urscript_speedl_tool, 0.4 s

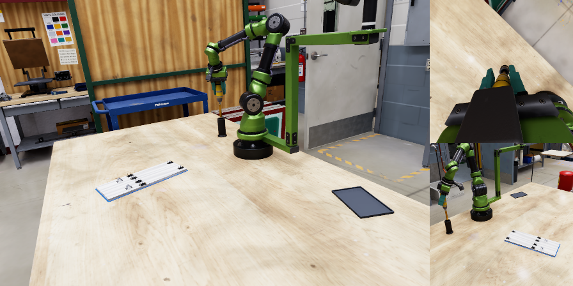R 5 244 1456, 9 91 41, 98 0 -21, 34. Camera 473, -3 33 94, 100 8 0

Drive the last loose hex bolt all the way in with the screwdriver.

speedl(in_tool([-0.003, -0.051, -0.111, 0.05, -0.01, -0.10]), a=5)
rq_move(255)
